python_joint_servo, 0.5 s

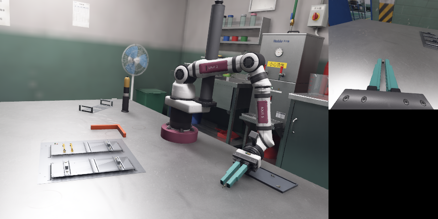R joints -104 69 98 -106 82 -38, 133 414 14, 91 17 -37, 19 -98 0, 10. Camera 711 862 376, -57 -79 -22, -82 56 10
arm.servo_j([-1.809, 1.200, 1.714, -1.845, 1.425, -0.656])
arm.gripper.move(0.010)

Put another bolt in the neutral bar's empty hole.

arm.servo_j([-1.800, 1.207, 1.711, -1.855, 1.421, -0.651])
